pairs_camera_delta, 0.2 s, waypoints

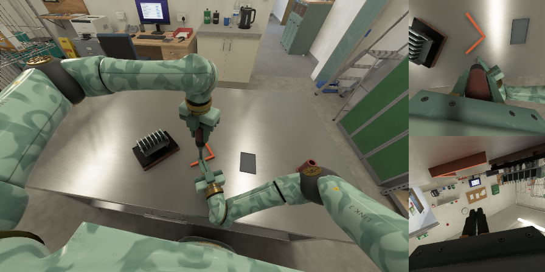R -12 104 579, -33 -72 61, -94 25 -21, 5. L -15 1 463, 0 64 77, 87 38 -32, 37. Base. Head 10 50. Camera 624, 0 -64 -77

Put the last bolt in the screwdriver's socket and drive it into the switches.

R: position x=+0 y=-1 z=-1 rotation rx=+0.4 ry=-0.2 rz=+0.0 grip=+2 | L: position x=+0 y=+2 z=+1 rotation rx=+0.0 ry=+0.1 rz=+0.1 grip=-10
